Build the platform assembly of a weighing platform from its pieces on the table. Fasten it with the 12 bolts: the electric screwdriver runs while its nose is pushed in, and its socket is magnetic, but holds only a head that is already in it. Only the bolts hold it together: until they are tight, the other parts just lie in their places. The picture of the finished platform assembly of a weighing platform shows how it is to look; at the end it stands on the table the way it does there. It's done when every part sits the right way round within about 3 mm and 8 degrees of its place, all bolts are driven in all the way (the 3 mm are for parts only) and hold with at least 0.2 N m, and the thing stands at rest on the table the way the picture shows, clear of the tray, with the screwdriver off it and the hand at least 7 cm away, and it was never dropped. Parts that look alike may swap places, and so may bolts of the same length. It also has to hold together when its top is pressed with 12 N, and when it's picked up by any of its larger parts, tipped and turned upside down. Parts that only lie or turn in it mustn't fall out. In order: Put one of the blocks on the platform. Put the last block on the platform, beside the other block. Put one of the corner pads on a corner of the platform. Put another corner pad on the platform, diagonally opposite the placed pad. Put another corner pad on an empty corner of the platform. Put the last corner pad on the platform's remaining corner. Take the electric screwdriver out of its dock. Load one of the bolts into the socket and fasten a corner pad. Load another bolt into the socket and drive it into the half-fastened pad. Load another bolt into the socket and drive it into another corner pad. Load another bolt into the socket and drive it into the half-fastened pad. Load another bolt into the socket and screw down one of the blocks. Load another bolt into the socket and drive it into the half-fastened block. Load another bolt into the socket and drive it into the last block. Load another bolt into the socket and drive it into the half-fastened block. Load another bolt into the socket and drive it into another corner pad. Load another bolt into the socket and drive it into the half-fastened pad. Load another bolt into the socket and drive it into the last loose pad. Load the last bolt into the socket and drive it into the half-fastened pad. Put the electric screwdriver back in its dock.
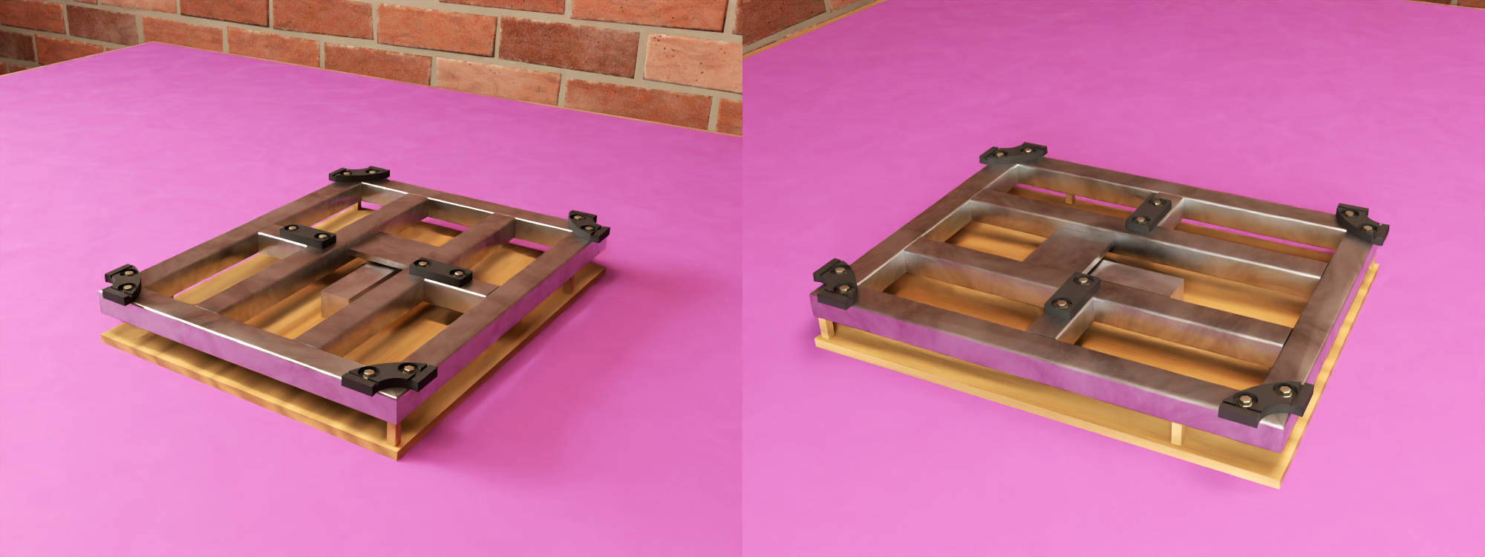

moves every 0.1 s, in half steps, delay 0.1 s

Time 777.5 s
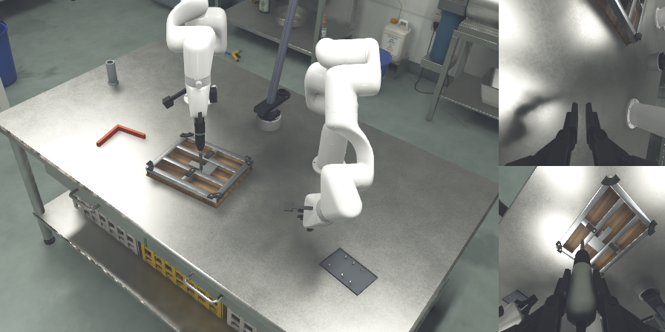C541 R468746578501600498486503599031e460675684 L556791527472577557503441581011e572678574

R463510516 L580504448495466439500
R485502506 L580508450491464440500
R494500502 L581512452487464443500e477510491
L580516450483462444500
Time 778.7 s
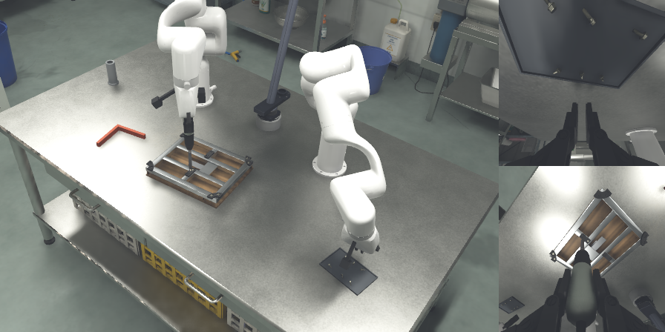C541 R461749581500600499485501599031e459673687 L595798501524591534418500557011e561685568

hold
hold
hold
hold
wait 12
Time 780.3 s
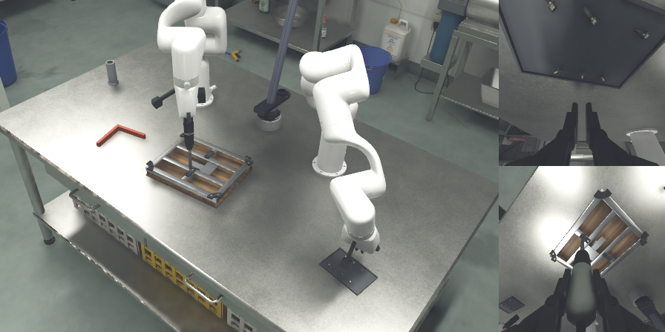C541 R461749581500600499485501599031e459673687 L595798502524591534418501557011e561685568

hold
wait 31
R498500499 L499502498
R493504498 L496504491503498497500
R489510497 L487508483507498494500
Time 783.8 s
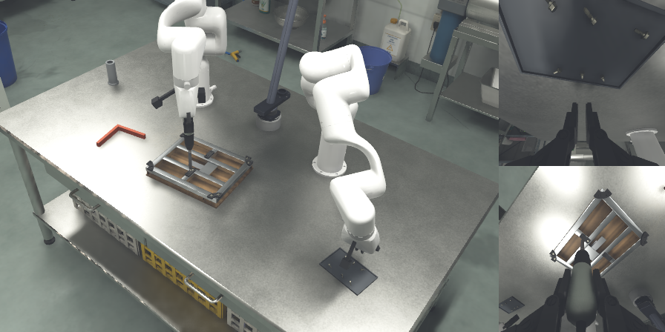C541 R461749580500600499485501599031e459673687 L595798501524591534418501557011e561685568

R489512497 L479512474513500493500
R491510496 L478518473514500492500
R495506497 L484520479511498493500
R498504499 L493518489
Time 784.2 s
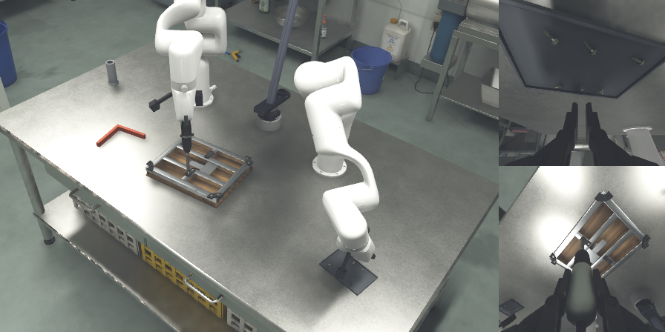C541 R459751580500600499485501599031e459674686 L591801497528587541417500556011e557693561

R500506500 L497514497
R501506502 L498512499
R501504502 L500510500
L500508500
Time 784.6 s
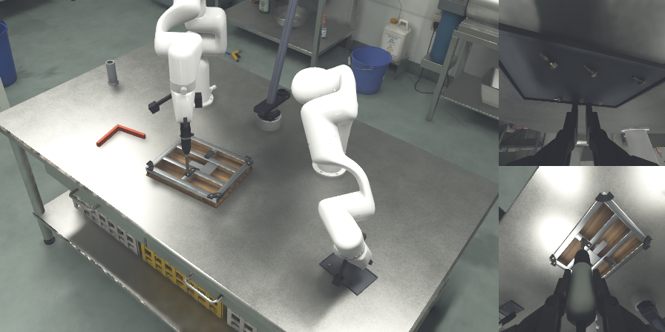C541 R459753580500600499485502599031e458674686 L590804495530585543417501556011e556696558

L500504500
hold
L500502500
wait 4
L500504500
L500506500
hold
L500506500500500500489
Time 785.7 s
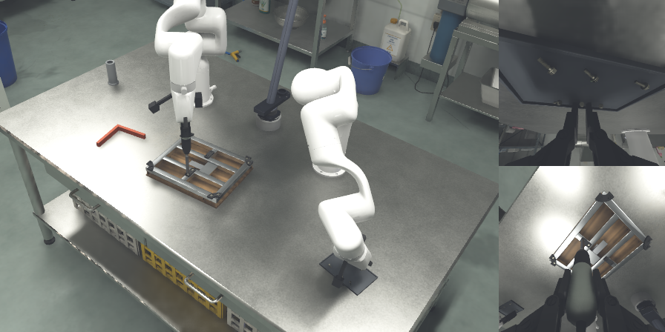C541 R459753580500600498485502599031e459674686 L590805495529585543417501555011e556697558

hold
hold
L499506502
hold
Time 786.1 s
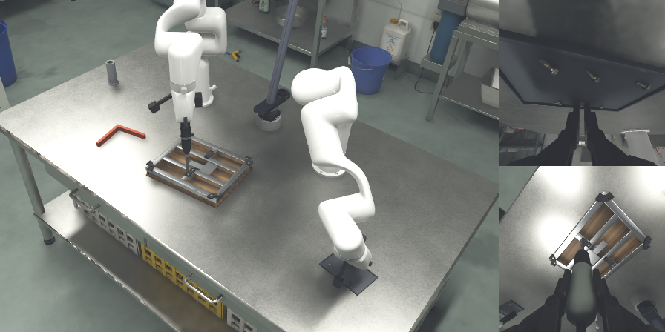C541 R459753580500600498485502599031e458674686 L591805495529585543417501555006e556697557

hold
hold
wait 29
R500498500 L499504502
R498494501 L499500502
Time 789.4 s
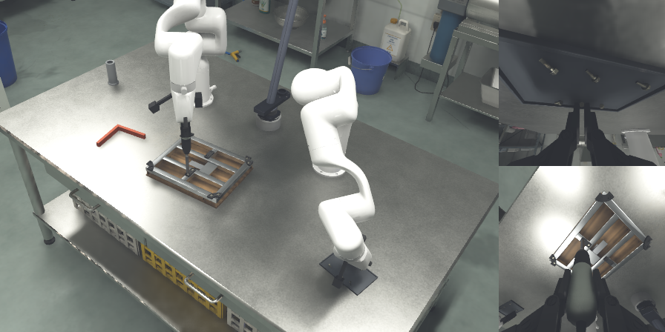C541 R459753580500600498485502599031e458674686 L591805495530585543417501555006e556697558

R498492499 L497490503500502500500
L495478503500506500500
R499496498 L487468505499516502500
R500502500 L473470517497530505500e493464545
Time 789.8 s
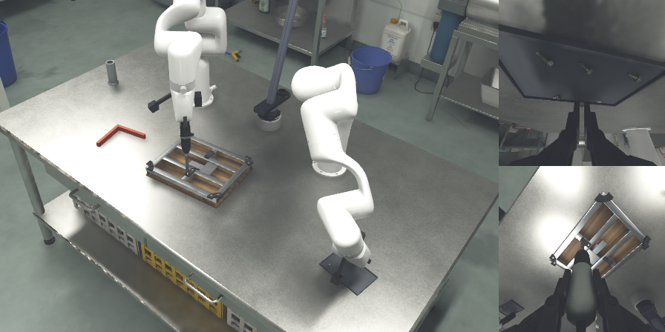C541 R458752580500600499485501599031e458674686 L590802496531586542419501558006e556695559

R500502500 L455474526495546503500
R500502500 L447482534495560503500
R500502500 L442492540496566501500
L436504541498568499500
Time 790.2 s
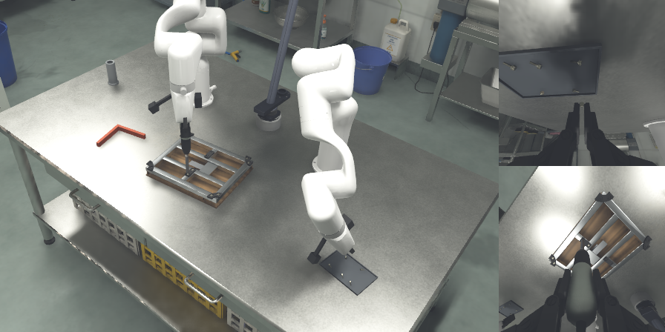C541 R458753580500600499485501599031e458674685 L580797502540588526446500584006e556685572

R500498500 L433514538501568496500
L439522536502564493500
L449524528500552494500
L462526522501540496500
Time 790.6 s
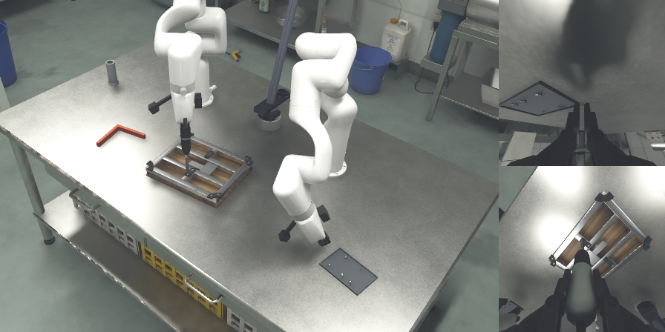C541 R458753580500600499485501599031e458674686 L567800510551586503492501600006e557679584

L481522513501522496500
L493518506499508498500
L498512501
L502510499
